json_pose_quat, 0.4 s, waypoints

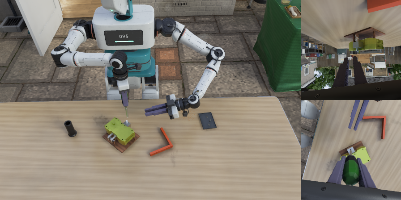R 458 9 255, 1 0 -100, 97 23 1, 32. L 427 116 120, 4 -96 -28, 99 7 -11, 14. Base. Camera 1278 155 1173, -67 -2 -75, 1 100 -3
{"right": {"position": [0.458, 0.009, 0.255], "rotation": [0.002, 0.621, 0.784, 0.002], "gripper": 0.032}, "left": {"position": [0.427, 0.116, 0.120], "rotation": [0.409, 0.522, 0.605, -0.440], "gripper": 0.014}, "base": [0.000, 0.000, 0.000]}

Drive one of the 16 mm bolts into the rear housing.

{"right": {"position": [0.487, -0.009, 0.229], "rotation": [0.002, 0.621, 0.784, 0.003], "gripper": 0.000}, "left": {"position": [0.424, 0.215, 0.100], "rotation": [0.259, 0.492, 0.746, -0.367]}}
